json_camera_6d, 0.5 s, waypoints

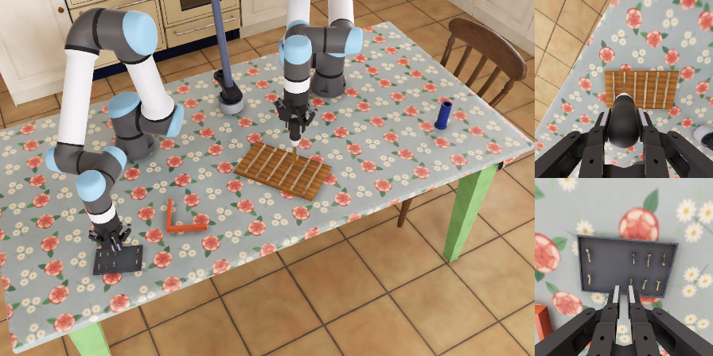R -472 205 1641, 4 68 73, -98 16 -10, 10. L 88 -165 1647, 2 69 72, -89 -32 32, 36. Camera 2151, -1 -68 -73
{"right": {"position": [-0.472, 0.205, 1.641], "rotation": [0.180, 0.717, -0.674, -0.983, 0.156, -0.097], "gripper": 0.010}, "left": {"position": [0.088, -0.165, 1.647], "rotation": [-0.453, 0.651, -0.609, -0.891, -0.317, 0.325], "gripper": 0.036}}

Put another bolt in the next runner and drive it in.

{"right": {"position": [-0.483, 0.206, 1.651], "rotation": [0.116, 0.719, -0.685, -0.993, 0.095, -0.069], "gripper": 0.010}, "left": {"position": [0.088, -0.166, 1.646], "rotation": [-0.453, 0.651, -0.609, -0.891, -0.316, 0.325], "gripper": 0.026}}
